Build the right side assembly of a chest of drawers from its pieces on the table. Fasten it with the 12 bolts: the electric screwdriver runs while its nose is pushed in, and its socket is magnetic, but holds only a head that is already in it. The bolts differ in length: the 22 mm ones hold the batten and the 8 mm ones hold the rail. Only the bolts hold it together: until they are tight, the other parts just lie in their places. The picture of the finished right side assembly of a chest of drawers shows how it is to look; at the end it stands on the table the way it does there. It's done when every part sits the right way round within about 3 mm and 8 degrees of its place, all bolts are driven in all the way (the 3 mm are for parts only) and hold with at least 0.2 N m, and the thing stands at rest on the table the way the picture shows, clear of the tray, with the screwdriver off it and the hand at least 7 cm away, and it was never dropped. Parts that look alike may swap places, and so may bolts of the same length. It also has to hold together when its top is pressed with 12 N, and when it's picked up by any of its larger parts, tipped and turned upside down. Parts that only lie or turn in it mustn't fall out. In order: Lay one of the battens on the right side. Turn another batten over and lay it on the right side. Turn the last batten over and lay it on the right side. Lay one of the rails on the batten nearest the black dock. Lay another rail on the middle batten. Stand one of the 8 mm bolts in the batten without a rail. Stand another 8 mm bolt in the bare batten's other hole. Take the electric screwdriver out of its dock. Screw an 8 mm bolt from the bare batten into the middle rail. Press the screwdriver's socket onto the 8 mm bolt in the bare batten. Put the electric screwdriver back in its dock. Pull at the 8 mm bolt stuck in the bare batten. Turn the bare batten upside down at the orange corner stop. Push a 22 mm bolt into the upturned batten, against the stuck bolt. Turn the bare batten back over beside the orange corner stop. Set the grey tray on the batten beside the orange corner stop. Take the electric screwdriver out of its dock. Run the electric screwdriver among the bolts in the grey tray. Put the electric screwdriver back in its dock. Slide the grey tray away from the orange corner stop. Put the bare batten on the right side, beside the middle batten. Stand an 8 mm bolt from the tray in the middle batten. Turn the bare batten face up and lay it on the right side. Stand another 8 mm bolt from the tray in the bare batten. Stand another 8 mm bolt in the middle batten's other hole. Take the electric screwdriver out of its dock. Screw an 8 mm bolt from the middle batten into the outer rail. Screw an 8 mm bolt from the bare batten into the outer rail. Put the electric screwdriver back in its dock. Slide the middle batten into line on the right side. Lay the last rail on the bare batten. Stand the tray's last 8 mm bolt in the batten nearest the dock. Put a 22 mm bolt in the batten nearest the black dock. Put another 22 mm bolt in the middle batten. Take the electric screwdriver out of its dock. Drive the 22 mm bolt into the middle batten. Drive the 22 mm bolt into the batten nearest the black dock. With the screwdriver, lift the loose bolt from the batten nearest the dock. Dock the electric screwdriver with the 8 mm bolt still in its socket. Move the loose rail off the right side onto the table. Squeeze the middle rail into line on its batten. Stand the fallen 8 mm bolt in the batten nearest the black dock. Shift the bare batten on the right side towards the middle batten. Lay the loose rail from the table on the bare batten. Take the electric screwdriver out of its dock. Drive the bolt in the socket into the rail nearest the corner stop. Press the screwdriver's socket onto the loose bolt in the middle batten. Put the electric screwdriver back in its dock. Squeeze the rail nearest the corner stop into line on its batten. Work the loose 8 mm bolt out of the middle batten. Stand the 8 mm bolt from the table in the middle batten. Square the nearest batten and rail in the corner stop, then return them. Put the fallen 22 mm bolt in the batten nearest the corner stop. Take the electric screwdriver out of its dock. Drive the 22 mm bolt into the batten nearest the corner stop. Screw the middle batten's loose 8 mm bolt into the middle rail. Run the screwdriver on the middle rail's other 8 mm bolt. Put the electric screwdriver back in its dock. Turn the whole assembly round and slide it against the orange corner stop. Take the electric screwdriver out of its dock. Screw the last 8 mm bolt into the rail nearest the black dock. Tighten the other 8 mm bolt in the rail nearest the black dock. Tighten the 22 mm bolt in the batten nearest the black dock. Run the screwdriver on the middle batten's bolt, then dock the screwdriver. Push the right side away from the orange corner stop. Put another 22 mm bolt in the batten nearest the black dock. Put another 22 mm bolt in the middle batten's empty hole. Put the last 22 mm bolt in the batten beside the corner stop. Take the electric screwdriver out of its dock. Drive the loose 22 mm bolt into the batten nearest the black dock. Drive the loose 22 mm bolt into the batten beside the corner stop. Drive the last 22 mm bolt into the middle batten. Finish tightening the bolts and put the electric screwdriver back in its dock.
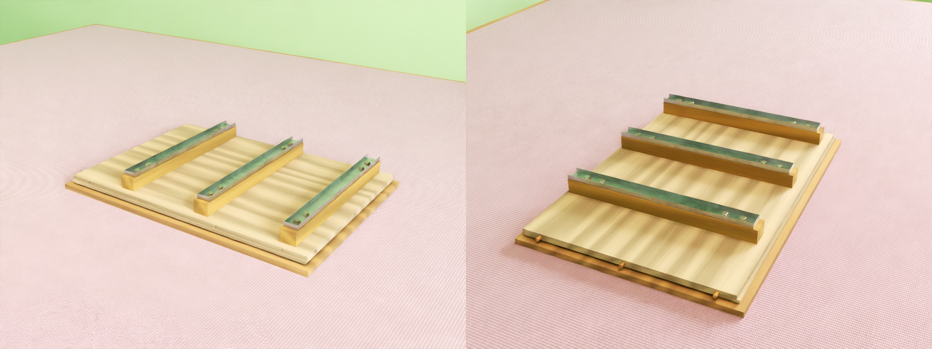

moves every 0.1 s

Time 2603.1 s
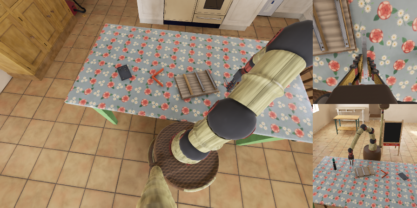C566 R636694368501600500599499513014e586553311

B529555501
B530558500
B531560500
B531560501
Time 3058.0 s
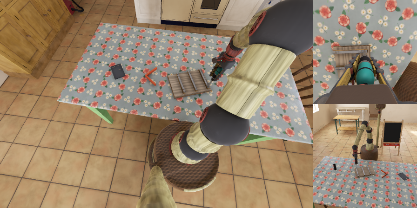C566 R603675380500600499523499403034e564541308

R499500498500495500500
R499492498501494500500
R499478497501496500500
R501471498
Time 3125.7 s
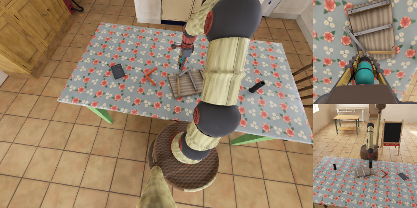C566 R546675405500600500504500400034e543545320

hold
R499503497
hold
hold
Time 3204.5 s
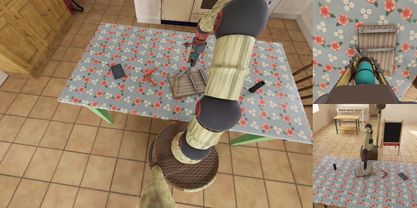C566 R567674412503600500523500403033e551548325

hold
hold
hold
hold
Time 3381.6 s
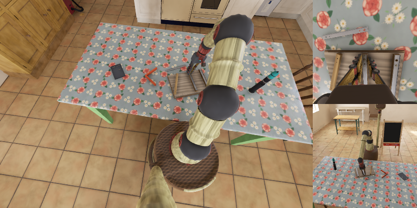C566 R570705414483598496596517522017e562567340

hold
hold
hold
hold
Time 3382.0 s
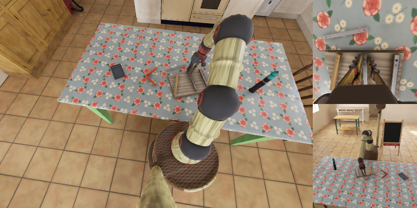C566 R570705414483598496596517522017e562567340

hold
hold
hold
hold
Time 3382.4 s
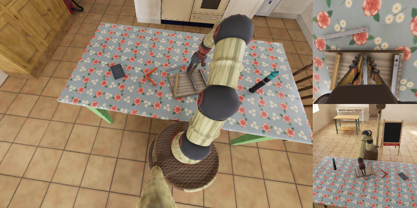C566 R570705414483598496596517522017e562567340

hold
hold
hold
hold
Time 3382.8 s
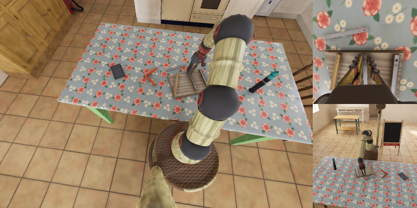C566 R570705414483598496596517522017e562567340

hold
hold
hold
hold
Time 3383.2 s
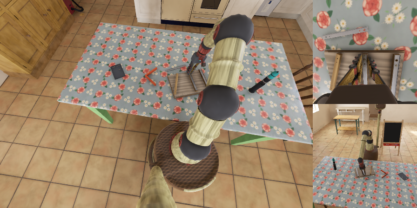C566 R570705414483598496596517522017e562567340

hold
hold
hold
hold
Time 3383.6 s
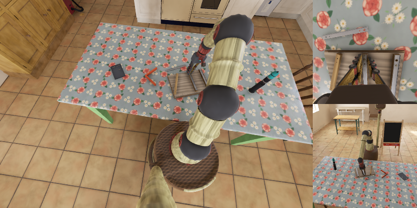C566 R570705414483598496596517522017e562567340

hold
hold
hold
hold
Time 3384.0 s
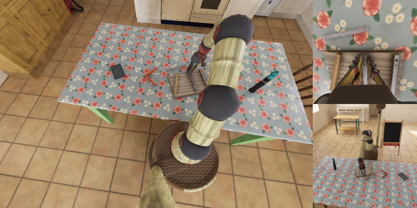C566 R570705414483598496596517522017e562567340

hold
hold
hold
hold
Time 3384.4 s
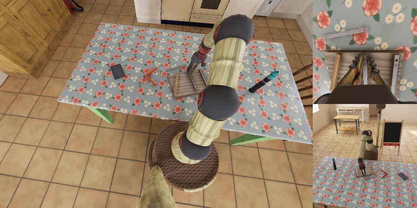C566 R570705414483598496596517522017e562567340

hold
hold
hold
hold
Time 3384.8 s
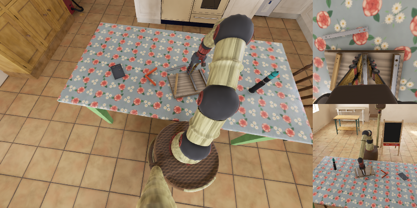C566 R570705414483598496596517522017e562567340

hold
hold
hold
hold
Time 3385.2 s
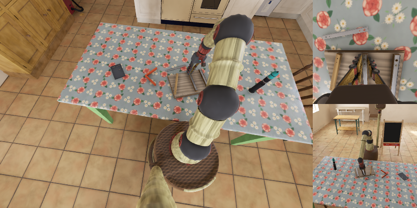C566 R570705414483598496596517522017e562567340

hold
hold
hold
hold
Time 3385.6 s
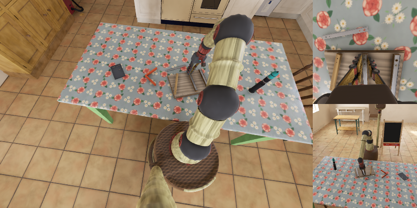C566 R570705414483598496596517522017e562567340

hold
hold
hold
hold
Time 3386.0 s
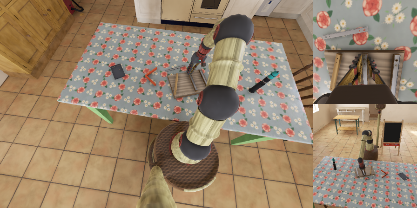C566 R570705414483598496596517522017e562567340

hold
hold
hold
hold
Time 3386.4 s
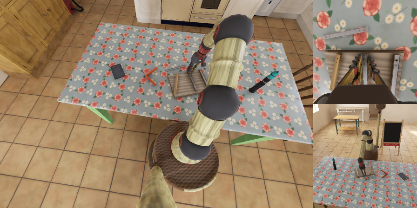C566 R570705414483598496596517522017e562567340

hold
hold
hold
hold
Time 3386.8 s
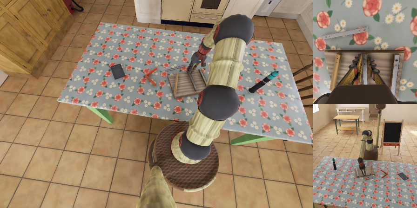C566 R570705414483598496596517522017e562567340

hold
hold
hold
hold
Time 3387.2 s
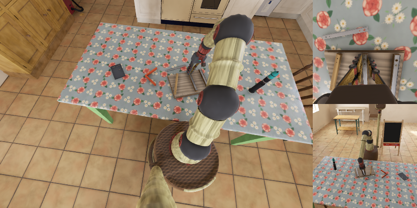C566 R570705414483598496596517522017e562567340

hold
hold
hold
hold
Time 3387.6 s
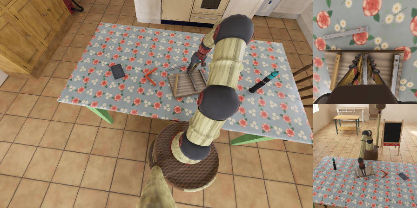C566 R570705414483598496596517522017e562567340

hold
hold
hold
hold
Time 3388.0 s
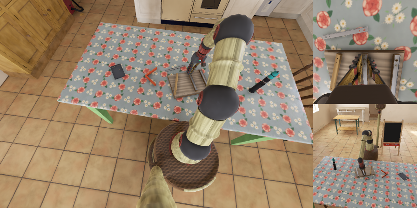C566 R570705414483598496596517522017e562567340

hold
R500498499500500501515
R500498499500500501511
hold
